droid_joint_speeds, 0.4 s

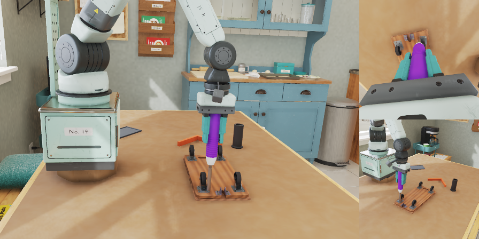R joints 44 34 23 122 -28 30 -88, 362 -205 178, -1 -2 -100, -100 3 1, 32. Camera 144 -1026 453, 14 95 -26, 99 -14 4

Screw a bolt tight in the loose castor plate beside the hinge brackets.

[0.01, -0.02, 0.02, 0.00, 0.02, 0.03, -0.01, 1.00]
